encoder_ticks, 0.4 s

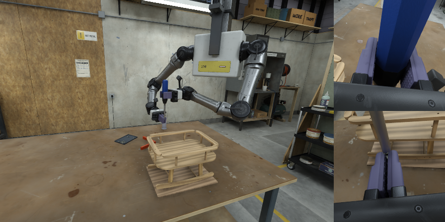R joints -6 51 -35 105 140 -28 70, 365 -202 216, 43 88 -21, 90 -44 0, 2. L joints 27 1 -81 106 -52 -62 -110, 382 -195 377, 87 -48 -1, -48 -88 0, 32. Torso joints 541. Base. Camera 1157 301 519, -83 -50 -25, -52 85 3
1978,2624,1655,3244,3639,1729,2843,2,2351,2054,1124,3256,1455,1343,795,32,541,0,0,2048

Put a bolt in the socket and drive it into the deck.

1956,2589,1697,3224,3668,1676,2801,5,2350,2057,1122,3253,1452,1345,797,20,541,0,0,2048
